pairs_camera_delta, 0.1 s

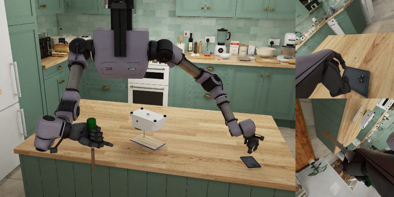R -169 176 1077, 89 29 -36, 37 2 93, 0, tips 33 78 94, 26 110 122, 5 36 68, -11 31 66, -25 27 67. L 604 311 1630, -2 94 33, -61 25 -75, 11, tips 16 -28 108, 22 -64 110, 5 -44 74, -11 -40 66, -27 -38 59. Base. Camera 901, 1 -94 -33

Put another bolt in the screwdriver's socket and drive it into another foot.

R: position x=+1 y=+0 z=+3 rotation rx=+0.3 ry=+0.0 rz=+0.2 thumb thumb_x=+0 thumb_y=+0 thumb_z=-1 index index_x=+0 index_y=+0 index_z=-1 middle middle_x=+1 middle_y=+8 middle_z=-9 ring ring_x=-1 ring_y=+10 ring_z=-13 little little_x=-2 little_y=+10 little_z=-23 | L: position x=+1 y=-1 z=+4 grip=+1 thumb thumb_x=+0 thumb_y=+1 thumb_z=+0 index index_x=+0 index_y=+0 index_z=+0 middle middle_x=+0 middle_y=+0 middle_z=+0 ring ring_x=+0 ring_y=+0 ring_z=+0 little little_x=+0 little_y=+0 little_z=+0 | base forward=+15 left=-4 turn_left=-1.7
